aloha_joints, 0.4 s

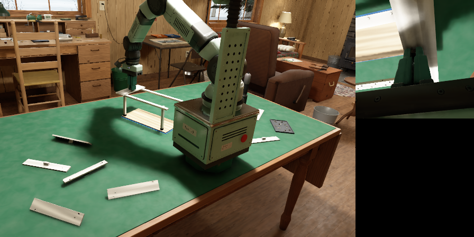R joints -20 51 -16 89 18 43 67, 540 57 910, 0 0 -100, 94 33 0, 7. Camera -661 738 1392, 69 -58 -42, -61 -79 8
[-0.343, 0.883, -0.282, 1.545, 0.321, 0.757, 1.161, 0.07]

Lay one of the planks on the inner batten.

[-0.343, 0.886, -0.280, 1.548, 0.323, 0.750, 1.161, 0.20]
